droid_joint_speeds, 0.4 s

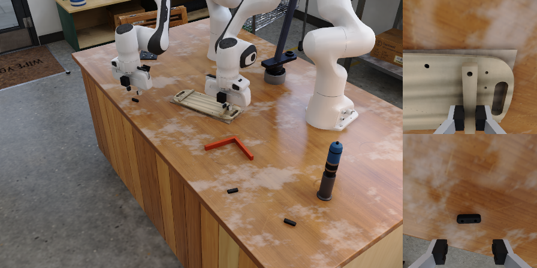R joints -1 34 15 117 -16 31 3, 632 -208 58, 0 0 -100, -37 93 0, 50. L joints 114 39 -59 148 76 34 10, 360 104 39, 0 1 -100, -37 93 1, 12. Camera 1173 1180 917, -43 -67 -60, -84 55 -2

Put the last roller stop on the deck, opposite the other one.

[0.00, 0.00, 0.00, 0.00, 0.00, 0.00, 0.00, 0.38, -0.04, 0.05, 0.06, -0.02, 0.08, 0.01, -0.05, 0.99]
